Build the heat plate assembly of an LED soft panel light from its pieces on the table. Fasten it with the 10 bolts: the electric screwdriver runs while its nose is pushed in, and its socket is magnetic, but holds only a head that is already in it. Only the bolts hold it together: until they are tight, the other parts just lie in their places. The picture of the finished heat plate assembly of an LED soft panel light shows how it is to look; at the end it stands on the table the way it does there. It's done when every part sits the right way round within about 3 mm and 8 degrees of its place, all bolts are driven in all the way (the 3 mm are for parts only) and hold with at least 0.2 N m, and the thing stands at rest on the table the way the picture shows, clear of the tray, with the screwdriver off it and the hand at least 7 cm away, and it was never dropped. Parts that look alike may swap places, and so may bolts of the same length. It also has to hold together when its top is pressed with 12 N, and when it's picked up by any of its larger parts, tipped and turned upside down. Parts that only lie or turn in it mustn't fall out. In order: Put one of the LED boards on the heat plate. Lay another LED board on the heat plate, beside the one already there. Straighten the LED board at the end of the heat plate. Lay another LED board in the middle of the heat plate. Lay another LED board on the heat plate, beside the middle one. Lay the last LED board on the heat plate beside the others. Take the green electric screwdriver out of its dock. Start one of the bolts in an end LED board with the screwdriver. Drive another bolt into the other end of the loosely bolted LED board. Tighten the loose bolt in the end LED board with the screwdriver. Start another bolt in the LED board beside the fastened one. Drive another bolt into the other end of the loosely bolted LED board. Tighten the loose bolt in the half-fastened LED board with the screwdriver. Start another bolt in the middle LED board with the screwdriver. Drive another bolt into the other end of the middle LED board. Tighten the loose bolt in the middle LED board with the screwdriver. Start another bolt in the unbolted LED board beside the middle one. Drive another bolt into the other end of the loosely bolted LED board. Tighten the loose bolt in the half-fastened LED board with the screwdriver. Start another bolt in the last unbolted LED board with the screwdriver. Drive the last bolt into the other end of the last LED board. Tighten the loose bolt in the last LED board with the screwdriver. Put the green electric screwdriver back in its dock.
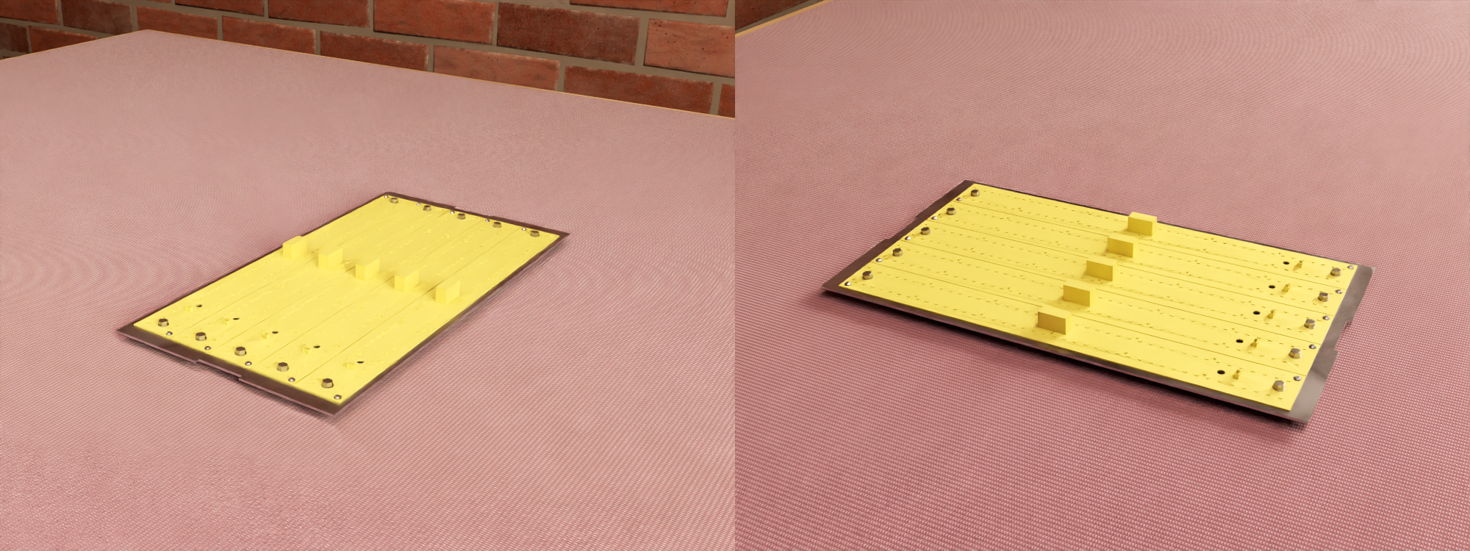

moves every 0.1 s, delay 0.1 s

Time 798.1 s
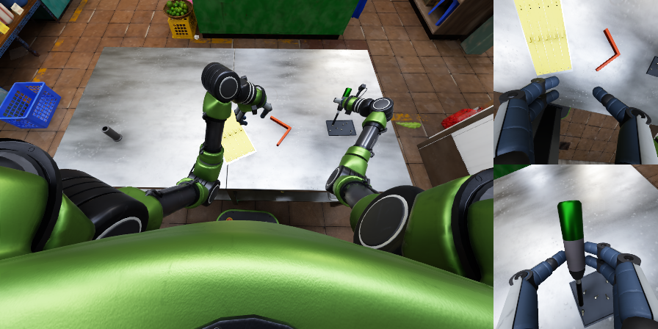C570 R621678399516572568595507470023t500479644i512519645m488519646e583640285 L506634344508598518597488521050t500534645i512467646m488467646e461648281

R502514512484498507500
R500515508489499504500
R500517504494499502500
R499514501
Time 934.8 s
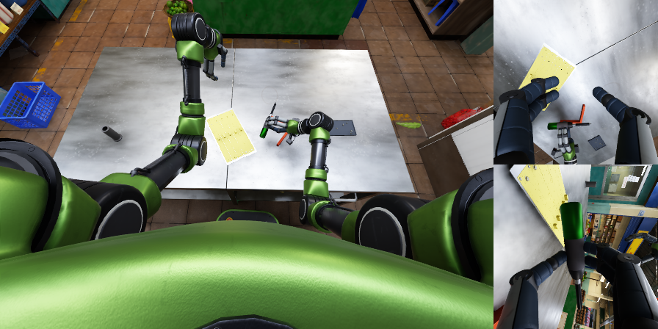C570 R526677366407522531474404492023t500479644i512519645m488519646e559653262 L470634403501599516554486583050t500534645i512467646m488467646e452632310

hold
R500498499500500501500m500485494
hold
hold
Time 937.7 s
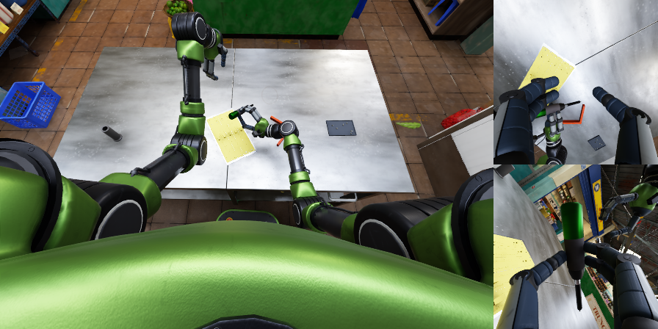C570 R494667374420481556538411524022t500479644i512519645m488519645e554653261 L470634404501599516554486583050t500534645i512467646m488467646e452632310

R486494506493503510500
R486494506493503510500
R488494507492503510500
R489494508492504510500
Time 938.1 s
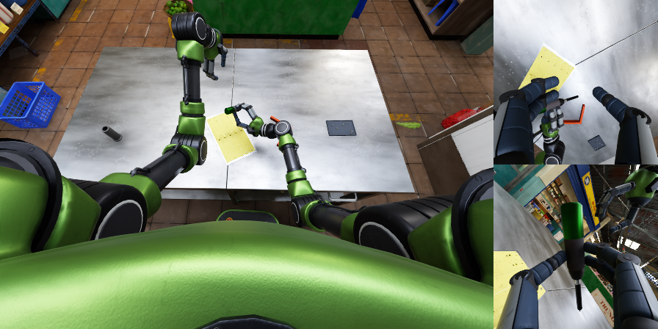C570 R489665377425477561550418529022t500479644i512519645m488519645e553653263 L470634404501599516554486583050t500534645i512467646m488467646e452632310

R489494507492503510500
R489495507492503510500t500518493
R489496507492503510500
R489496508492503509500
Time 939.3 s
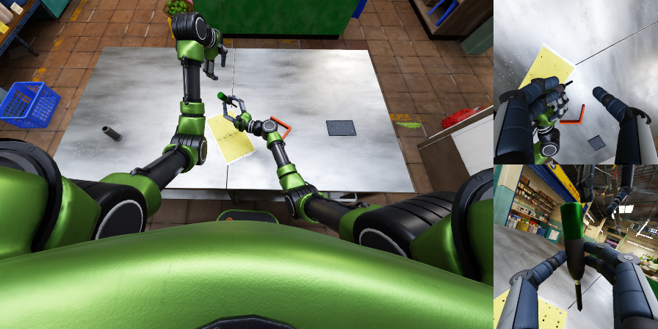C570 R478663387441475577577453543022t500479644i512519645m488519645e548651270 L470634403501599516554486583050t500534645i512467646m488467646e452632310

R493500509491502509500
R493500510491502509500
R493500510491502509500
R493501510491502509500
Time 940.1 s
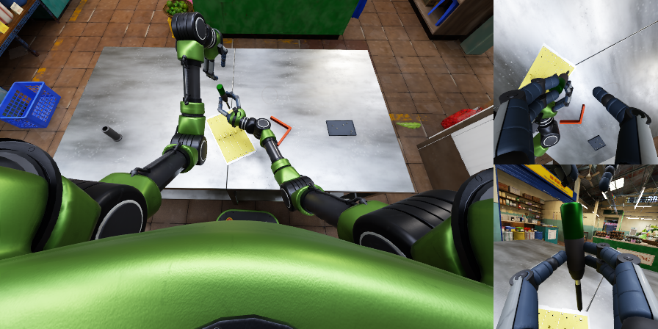C570 R474664395450481585586480546022t500479644i512519645m488519645e544648276 L470634403501599516554486583050t500534645i512467646m488467646e452632310

R495503509491501508500
R495503508492502507500
R496506506493502506500
R497509504495501505500
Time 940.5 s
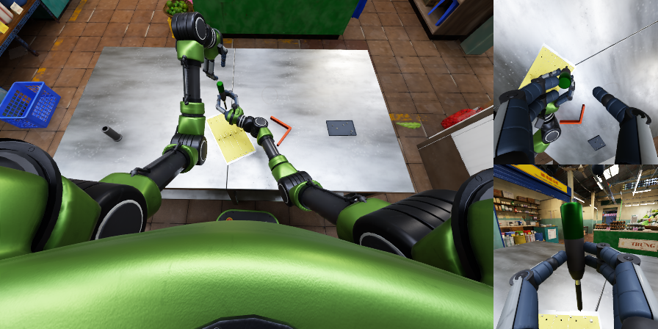C570 R472666398453486587588493546022t500479644i512519645m488519645e542646280 L470634403501599516554486583050t500534645i512467646m488467646e452632310

R499512503
R500512501499500502500
R501508500
hold
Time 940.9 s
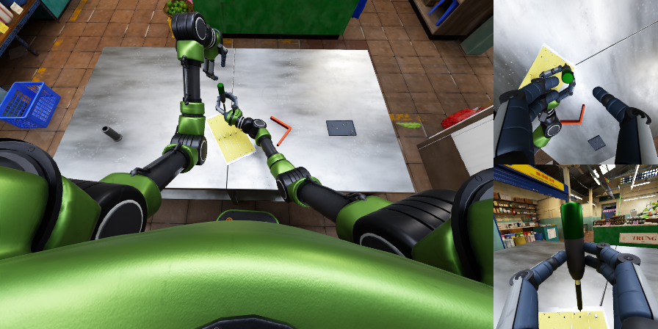C570 R471670400454487588589498546022t500479644i512519645m488519645e540644283 L470634403501599516554486583050t500534645i512467646m488467646e453632310

R500499499
hold
hold
hold
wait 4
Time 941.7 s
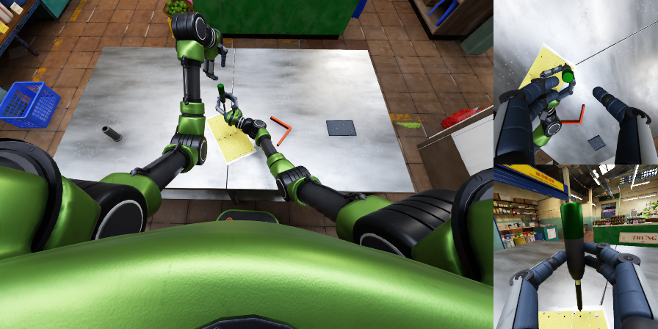C570 R471671400454487588589499546022t500479644i512519645m488519645e540644284 L470634403501599516554486583050t500534645i512467646m488467646e452632310

hold
hold
hold
hold
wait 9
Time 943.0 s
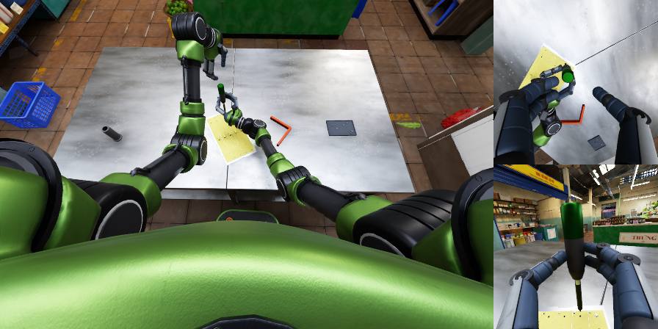C570 R471671400454487588589499546022t500479644i512519645m488519645e540644284 L470634403501599516554486583050t500534645i512467646m488467646e452632310

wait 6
Rm500485494
hold
hold
R501499498
R502500496
R502502495
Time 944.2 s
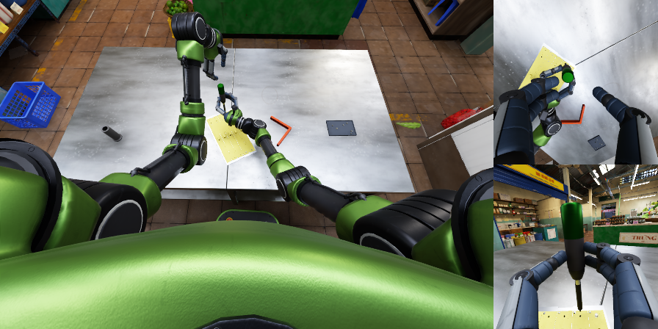C570 R471671400454487588589499546022t500479644i512519645m488519645e540644284 L470634403501599516554486583050t500534645i512467646m488467646e452632310

R502502496
R501502498
R500502499
R500502499
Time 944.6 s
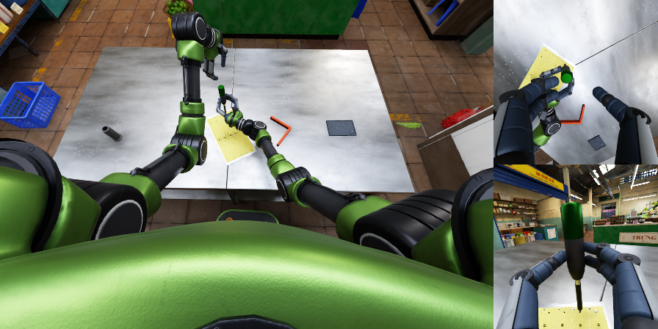C570 R471672399454487588589499546022t500479644i512519645m488519645e540644283 L470634403501599516554486583050t500534645i512467646m488467646e452632310

hold
R500501498
hold
hold
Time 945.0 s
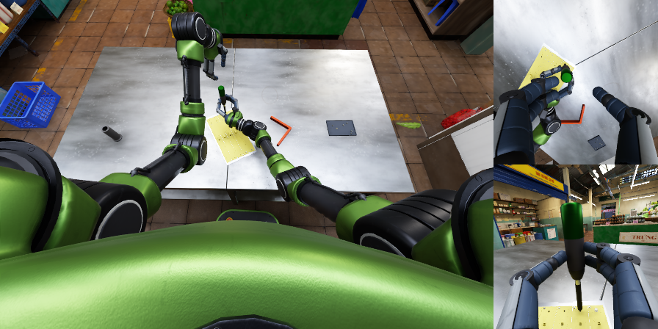C570 R471673399454487588589499546022t500479644i512519645m488519645e540644284 L470634403501599516554486583050t500534645i512467646m488467646e452632310

R500499499
R500500499
hold
R500501499
R501498499
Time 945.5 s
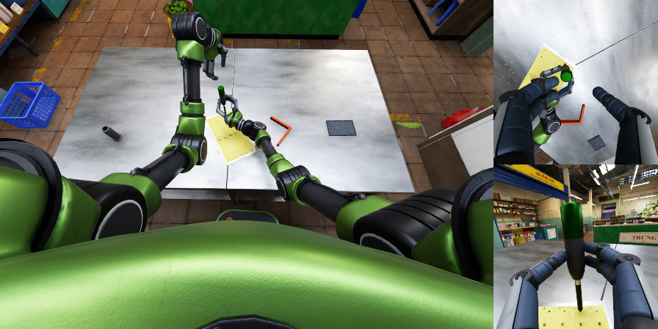C570 R471673399454487588589499546022t500479644i512519645m488519645e540644284 L470634403501599516554486583050t500534645i512467646m488467646e452632310

hold
hold
hold
hold
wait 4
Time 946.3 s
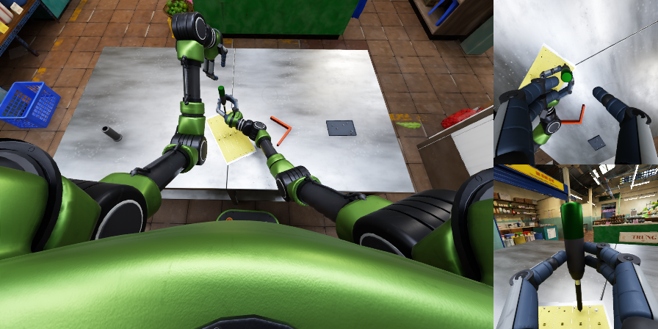C570 R471673399454487588589499546022t500479644i512519645m488519645e540644284 L470634403501599516554486583050t500534645i512467646m488467646e452632310

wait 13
R500499499
hold
hold
hold
hold
hold
hold
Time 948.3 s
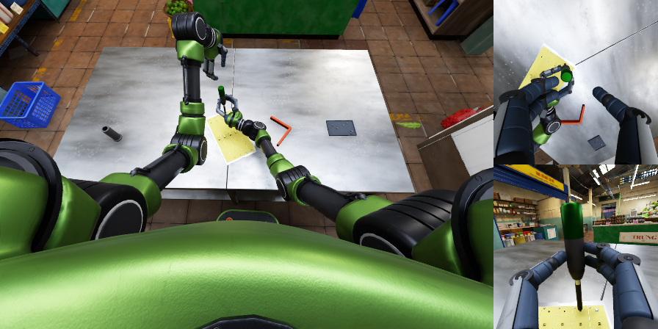C570 R471673399454487588589499546022t500479644i512519645m488519645e540644284 L470634403501599516554486583050t500534645i512467646m488467646e452632310

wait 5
R501497499
hold
R501497499
R500497499
hold
hold
hold
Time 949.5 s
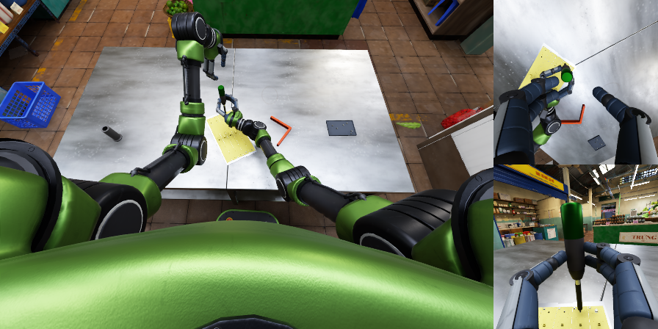C570 R471673399454487588589499546022t500479644i512519645m488519645e540644284 L470634403501599516554486583050t500534645i512467646m488467646e452632310

R501499499
hold
R501500499
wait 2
R500500499
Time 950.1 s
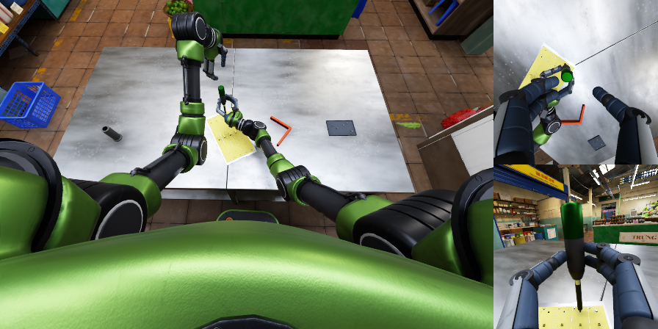C570 R471673399454487588589499546022t500479644i512519645m488519645e540644284 L470634403501599516554486583050t500534645i512467646m488467646e452632310

hold
R500501498
R499501498
hold
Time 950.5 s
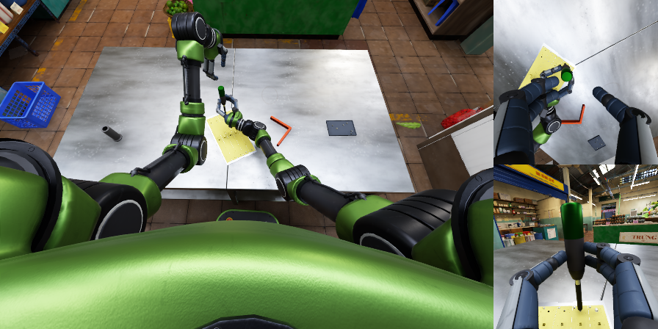C570 R471674399454487588589499546022t500479644i512519645m488519645e540643285 L470634403501599516554486583050t500534645i512467646m488467646e452632310

R500500499
R501501499
R501501499
R501501499i500487496
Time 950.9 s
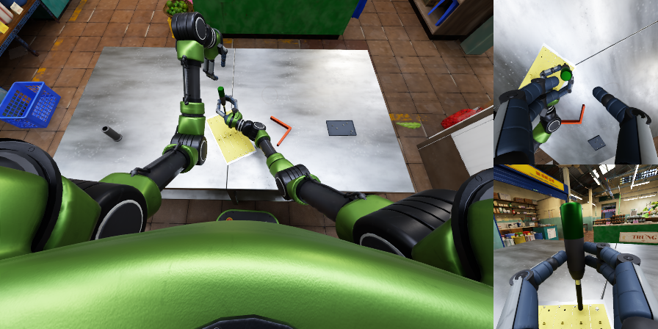C570 R471674399454487588589499546022t500479644i512519645m488519645e539643285 L470634403501599516554486583050t500534645i512467646m488467646e452632310

R500498499
hold
Rt500517494
hold
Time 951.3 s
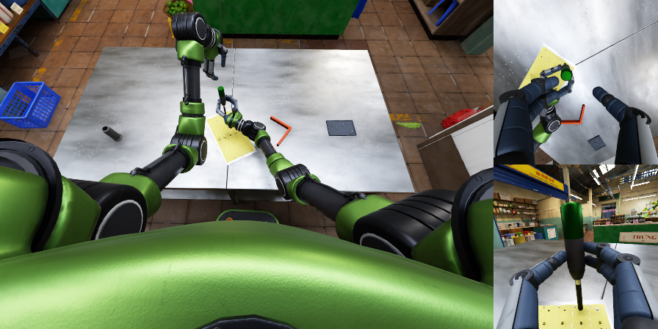C570 R471674399454487588589499546022t500480644i512519645m488519645e539643285 L470634404501599516554486583050t500534645i512467646m488467646e452632310

hold
hold
Ri500486495
hold
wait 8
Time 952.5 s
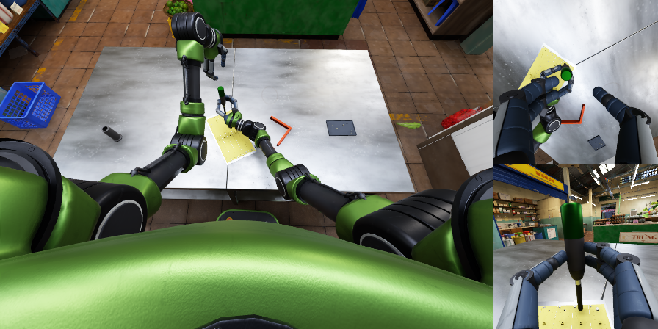C570 R471674399454487588589499546022t500480644i512519645m488519645e539643285 L470634403501599516554486583050t500534645i512467646m488467646e452632310

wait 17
R501499499
L500505498498500500500
L500514498495500501500
L499525496492500501500
L499533494490500501500
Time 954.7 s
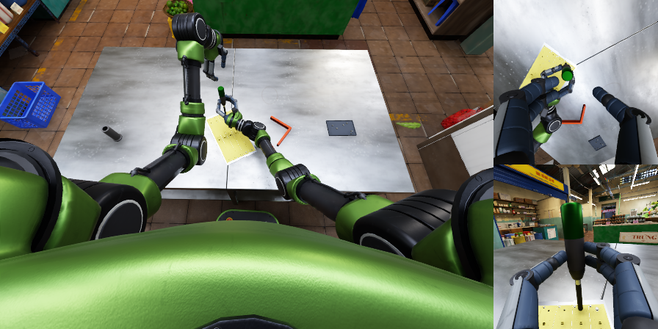C570 R471674399454487588589499546022t500480644i512519645m488519645e539643285 L470636403501599514554488583050t500534645i512467646m488467646e452632310

L500537494490500501500
L501538495492500501500
L501534498495500501500
L501530499
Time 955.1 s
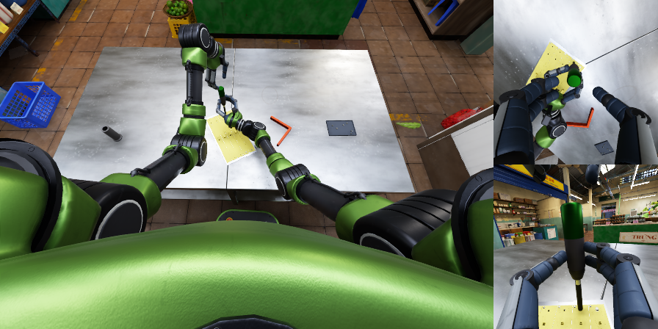C570 R471674399454487588589499546022t500480644i512519645m488519645e539643285 L470646402500600504554497584050t500534645i512467646m488467646e452632309

L500523499
L500518499
L500511500
L500506500
